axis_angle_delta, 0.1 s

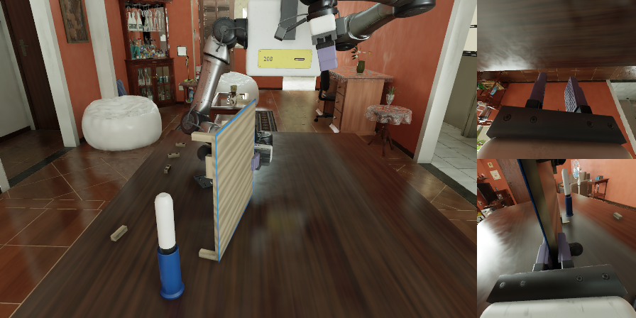R 506 -139 121, 96 -27 0, -27 -96 1, 10. L 558 42 407, 7 25 -97, -96 29 0, 34. Base. Camera 1294 -165 466, -92 -1 -39, -1 100 1

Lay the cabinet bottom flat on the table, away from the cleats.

right position: -1.0 3.4 0.1; rotation: 0.69 -0.18 0.70 0.8; gripper: 0.0
left position: 0.0 0.0 0.0; rotation: 0.32 -0.94 -0.08 0.1
base: 0.0 0.0 0.0
